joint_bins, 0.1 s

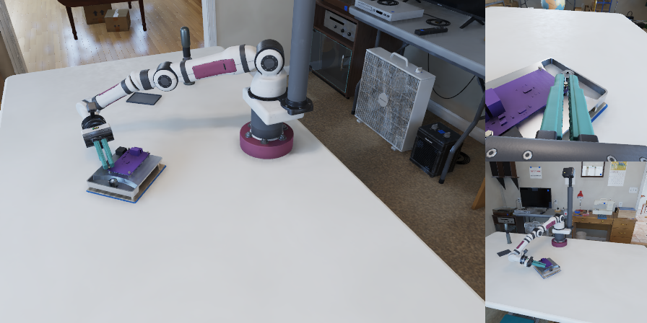R joints 25 96 23 11 137 4, 485 5 61, -8 97 -24, 100 7 -5, 6. Camera 478 984 721, -30 -75 -59, -93 38 0

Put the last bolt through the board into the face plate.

128 128 128 128 128 128 0
